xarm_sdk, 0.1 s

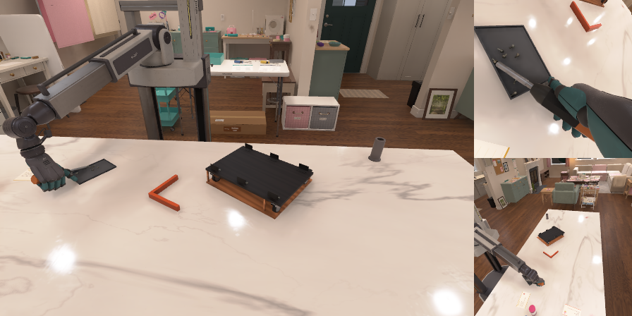R 735 -180 10, -1 -42 -91, 20 89 -41, 0, tips 64 96 78, 21 42 86, 5 34 79, -11 32 75, -28 39 72. Base. Camera 1411 545 573, -85 -8 -52, -9 100 -1
arm.set_servo_cartesian([735.0, -180.5, 9.9, -155.7, 4.5, 169.4])
arm.set_gripper_position(0)
arm.move_thumb(64.3, 96.4, 78.4)
arm.move_index(21.2, 42.2, 86.2)
arm.move_middle(4.9, 34.2, 79.4)
arm.move_ring(-10.8, 31.7, 74.6)
arm.move_little(-27.9, 38.8, 71.7)
base.move(0.0, 0.0, 0.0)

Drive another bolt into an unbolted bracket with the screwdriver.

arm.set_servo_cartesian([729.0, -178.5, 9.8, -155.7, 4.6, 169.4])
arm.move_thumb(64.2, 95.5, 79.8)
arm.move_index(21.2, 40.4, 81.4)
arm.move_middle(5.0, 34.4, 73.7)
arm.move_ring(-10.8, 32.1, 68.9)
arm.move_little(-27.9, 38.3, 69.1)
